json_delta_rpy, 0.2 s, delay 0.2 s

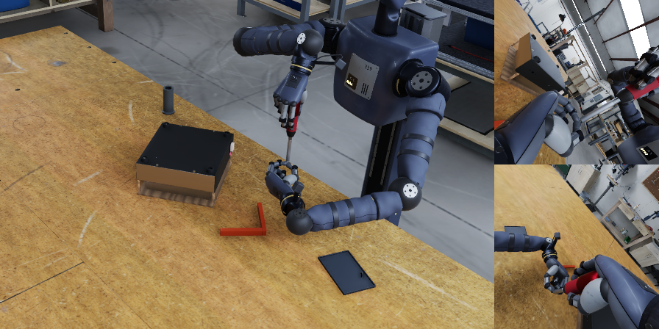R 471 105 298, -8 -4 -100, 89 44 -9, 22, tips 15 30 124, 23 66 125, 6 67 124, -10 43 56, -22 42 51. L 468 100 157, -82 -55 17, -56 83 0, 0, tips 18 -40 107, 19 -51 108, 7 -45 63, -10 -43 56, -22 -42 51. Base. Camera 1475 1273 1152, -49 -67 -55, -83 56 6

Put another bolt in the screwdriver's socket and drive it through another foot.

{"right": {"position": {"x": 0.3, "y": 0.0, "z": -0.4}, "rotation": {"roll": 0.0, "pitch": -0.1, "yaw": -0.1}, "grip": 0.08}}
